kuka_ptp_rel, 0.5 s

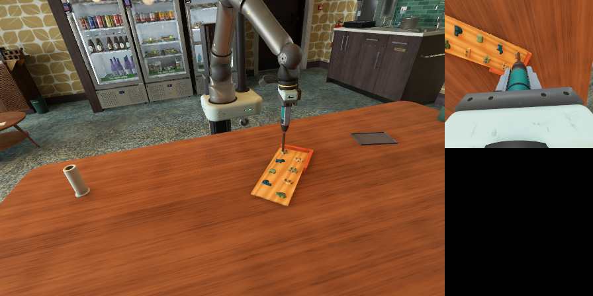R joints -3 27 16 105 -9 50 -52, 517 139 158, 0 1 -100, -97 26 0, 33. Torso joints 472. Base. Camera 1218 -241 522, -84 15 -53, 22 97 -8

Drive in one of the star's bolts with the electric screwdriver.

PTP_REL {A1 0.28, A2 -0.90, A3 0.24, A4 -0.49, A5 0.54, A6 1.52, A7 -0.22}
GRIP(22.8)
